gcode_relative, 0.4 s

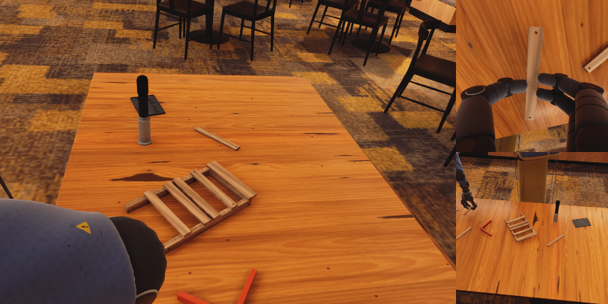R 317 -723 62, 1 0 -100, -67 -74 0, 16, tips 0 -19 158, 15 19 160, -15 19 160. Base. Camera 274 -962 708, 46 67 -58, 86 -50 10

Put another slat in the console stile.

G91 G1 X29.9 Y80.0 Z17.2 A0.0 B0.0 C-9.3 S1.1
M100 (thumb) 0.0 1.2 -0.5
M100 (middle) 0.0 -1.2 -0.6
